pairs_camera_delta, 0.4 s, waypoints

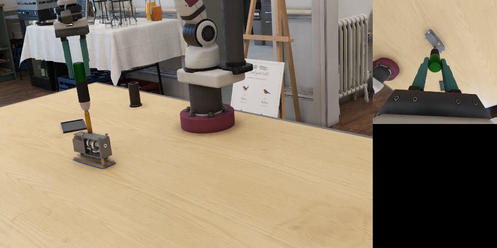R -280 -135 1370, 11 95 30, -99 12 -1, 30. Camera 505, -9 -95 -30

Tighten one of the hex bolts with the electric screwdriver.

position x=+0 y=+4 z=+1 rotation rx=+0.0 ry=+0.3 rz=+1.0 grip=-30
